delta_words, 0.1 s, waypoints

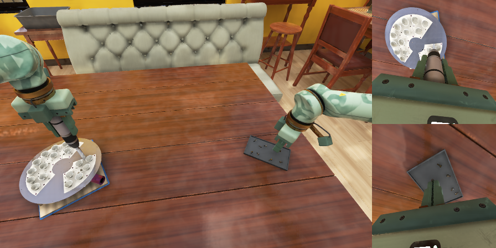R 318 506 380, -8 100 3, -69 -4 -73, 2. L -333 372 337, 0 100 0, 99 0 15, 32. Base. Head -8 46. Camera 1303, 0 72 70, 100 0 0

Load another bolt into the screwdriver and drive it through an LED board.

R left 85 up 7 near 18 tipaway 1 ccw 45 tipleft 11 close 2 L right 5 up 19 near 2 tipaway 0 close 11 B500500500 E503500
